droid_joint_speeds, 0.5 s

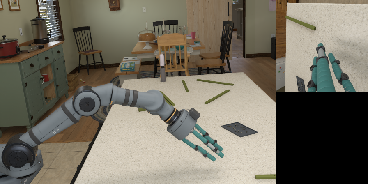R joints 31 -46 51 56 -34 34 59, 871 37 77, 72 -3 -69, -40 -83 -39, 36. Torso joints 548. Base. Camera 731 -1054 631, -11 96 -27, 99 9 -8

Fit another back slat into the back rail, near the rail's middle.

[0.12, -0.02, 0.38, -0.44, -0.14, -0.30, 1.17, 0.72, 0.000, 0.000, 0.000, 0.000]
